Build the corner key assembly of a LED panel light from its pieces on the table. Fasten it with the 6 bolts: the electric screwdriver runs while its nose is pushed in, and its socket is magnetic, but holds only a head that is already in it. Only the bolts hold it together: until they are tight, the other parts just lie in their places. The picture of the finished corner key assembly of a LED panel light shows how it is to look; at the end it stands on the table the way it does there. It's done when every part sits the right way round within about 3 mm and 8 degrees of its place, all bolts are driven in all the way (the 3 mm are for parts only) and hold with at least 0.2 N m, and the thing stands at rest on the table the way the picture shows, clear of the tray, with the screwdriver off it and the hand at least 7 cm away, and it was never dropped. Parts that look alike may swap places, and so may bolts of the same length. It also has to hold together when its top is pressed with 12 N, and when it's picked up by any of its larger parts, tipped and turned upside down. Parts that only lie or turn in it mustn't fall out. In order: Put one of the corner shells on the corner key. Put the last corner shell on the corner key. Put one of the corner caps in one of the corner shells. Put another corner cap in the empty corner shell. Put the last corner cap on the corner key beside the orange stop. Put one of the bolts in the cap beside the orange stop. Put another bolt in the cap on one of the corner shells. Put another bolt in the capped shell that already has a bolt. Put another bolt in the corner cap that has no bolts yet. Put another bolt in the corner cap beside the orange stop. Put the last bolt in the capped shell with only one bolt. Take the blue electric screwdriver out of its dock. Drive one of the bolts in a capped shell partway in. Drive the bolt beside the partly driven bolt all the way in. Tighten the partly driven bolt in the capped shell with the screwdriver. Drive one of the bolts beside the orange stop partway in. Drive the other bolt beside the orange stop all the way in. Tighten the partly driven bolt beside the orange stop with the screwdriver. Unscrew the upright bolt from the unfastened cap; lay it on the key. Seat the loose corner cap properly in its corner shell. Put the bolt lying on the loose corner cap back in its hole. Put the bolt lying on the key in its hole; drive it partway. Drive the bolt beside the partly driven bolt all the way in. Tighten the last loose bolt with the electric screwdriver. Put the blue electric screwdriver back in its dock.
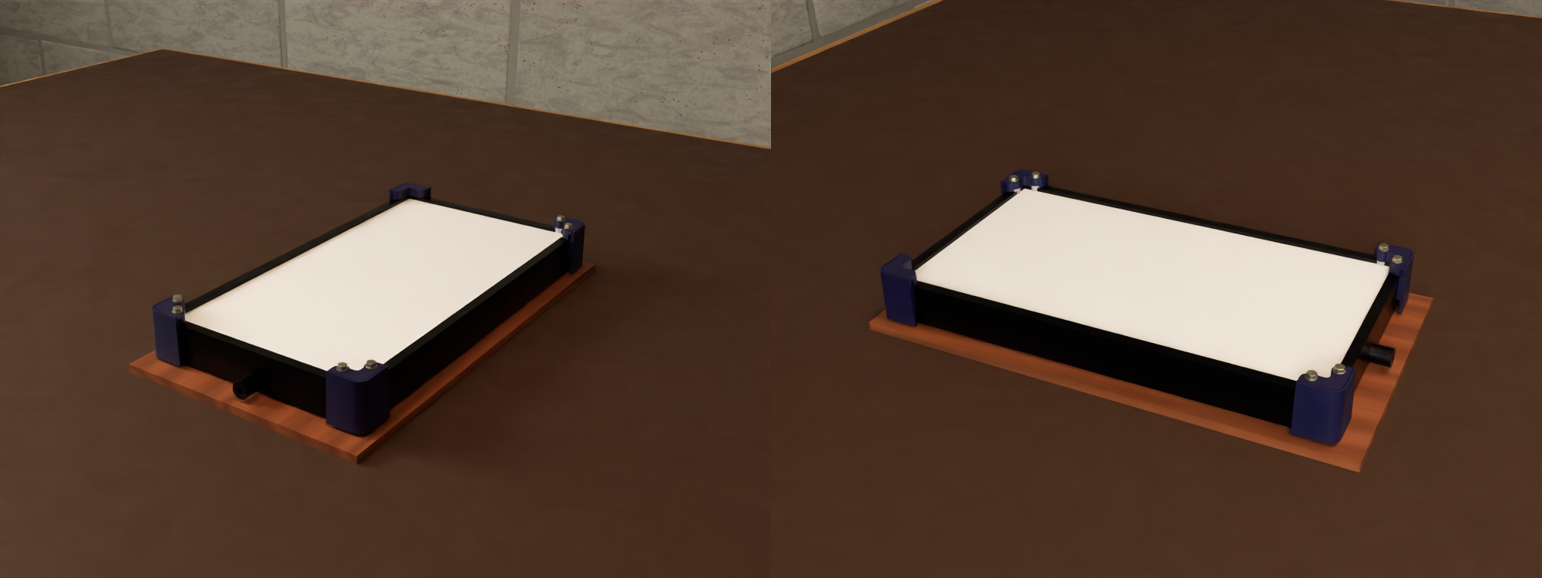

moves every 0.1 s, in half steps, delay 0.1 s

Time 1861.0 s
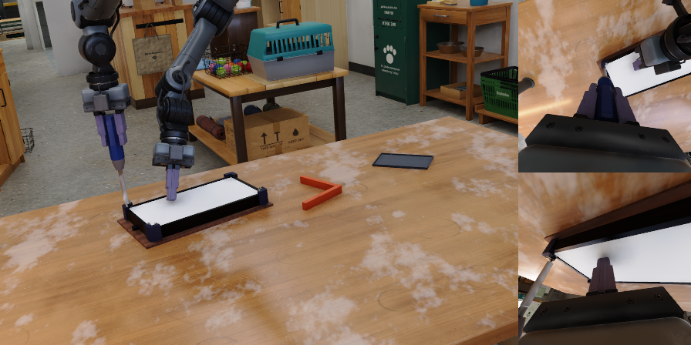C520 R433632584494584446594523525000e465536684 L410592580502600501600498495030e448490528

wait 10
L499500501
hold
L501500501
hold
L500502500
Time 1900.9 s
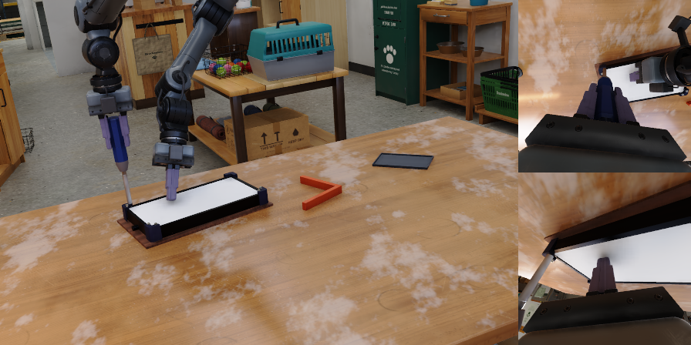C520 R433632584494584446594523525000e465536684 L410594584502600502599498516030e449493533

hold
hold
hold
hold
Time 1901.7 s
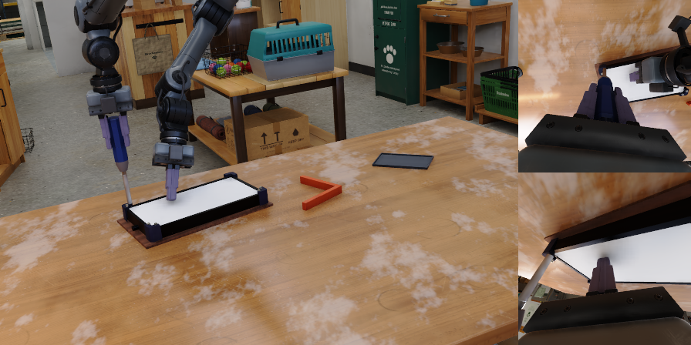C520 R433632584494584446594523525000e465536684 L410594584502600502599498516030e449493533

hold
hold
hold
hold
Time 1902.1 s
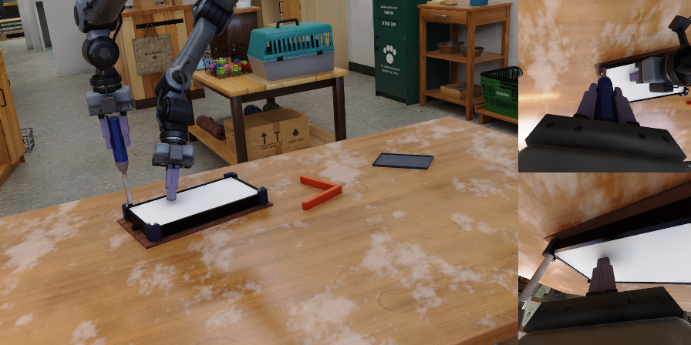C520 R433632584494584446594523525000e465536684 L410594584502600502599498516030e449493533

hold
L501498501
L501488501
L500484500
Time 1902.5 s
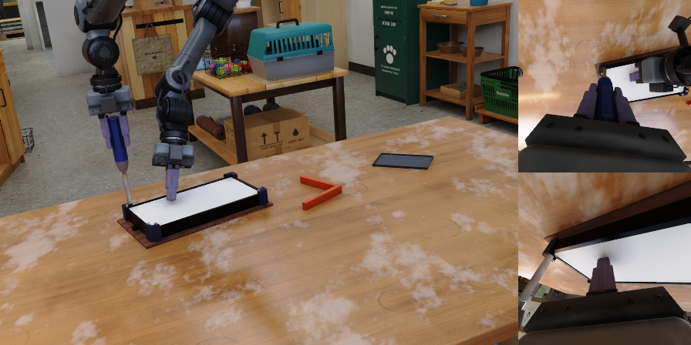C520 R433632584494584446594523525000e465536684 L410593584502600501599498516030e449492532

L499482499
L497486492
L497496483
L497500480
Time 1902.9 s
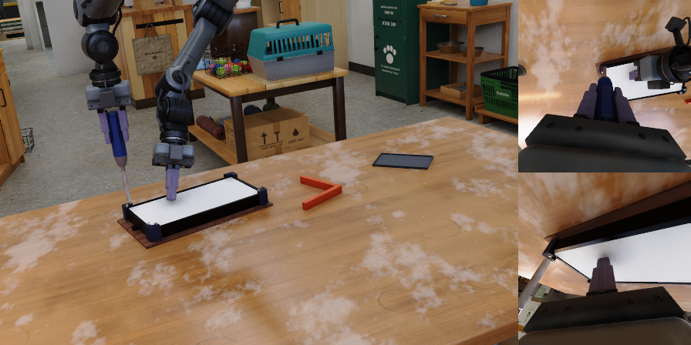C520 R433632584494584446594523525000e465536684 L410591583501600502599498516030e448491530

L498500484
L498500490
hold
hold
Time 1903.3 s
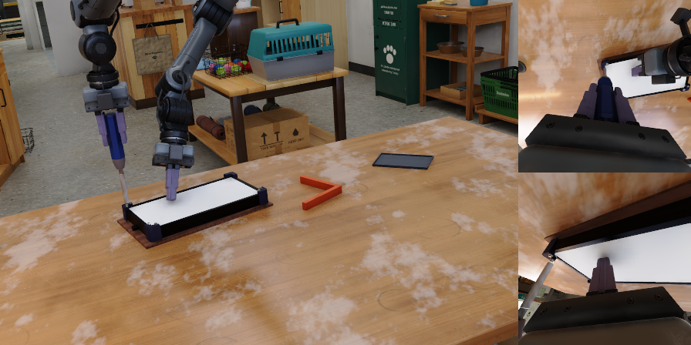C520 R433632584494584446594523525000e465536684 L410591580501600502599498516030e448490528

hold
hold
hold
hold
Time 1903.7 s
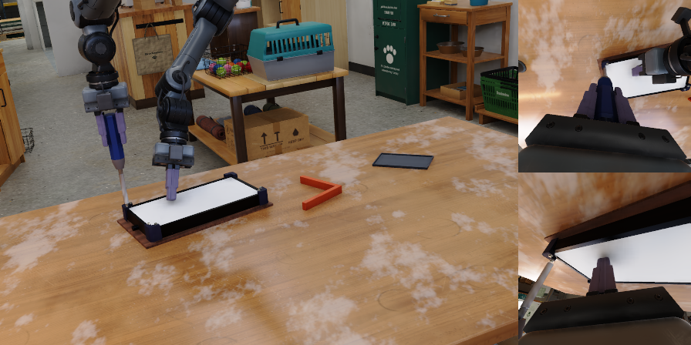C520 R433632584494584446594523525000e465536684 L410591580501600502599498516030e448490528

hold
hold
hold
hold
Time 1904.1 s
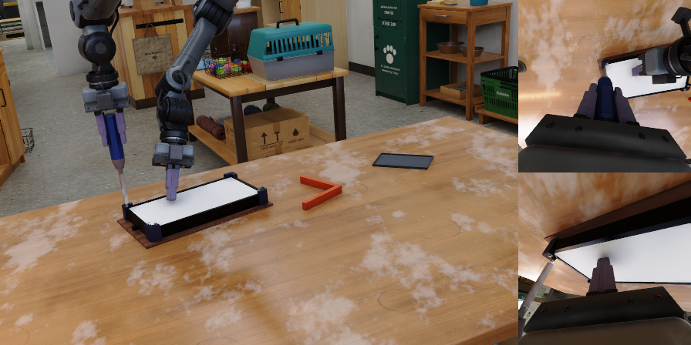C520 R433632584494584446594523525000e465536684 L410591580501600502599498516030e448490528

hold
hold
hold
hold
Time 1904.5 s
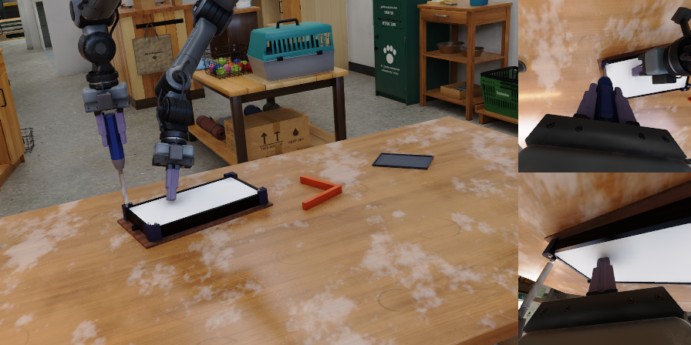C520 R433632584494584446594523525000e465536684 L410591580501600502599498516030e448490528

hold
hold
hold
hold
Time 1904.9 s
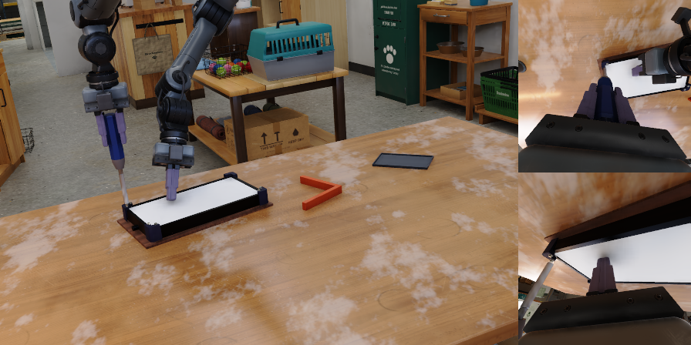C520 R433632584494584446594523525000e465536684 L410592580501600502599498516030e448490528

hold
hold
hold
hold
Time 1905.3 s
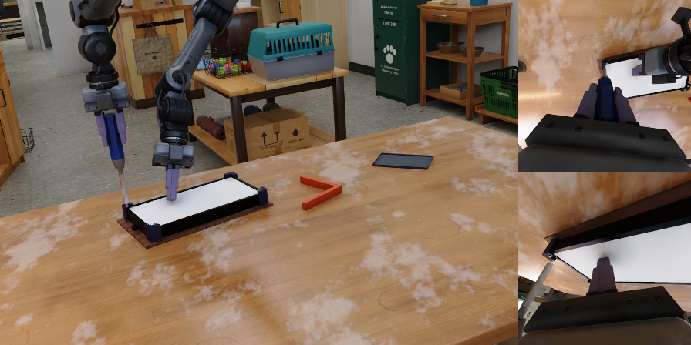C520 R433632584494584446594523525000e465536684 L410592580501600502599498516030e448490528

hold
hold
hold
hold
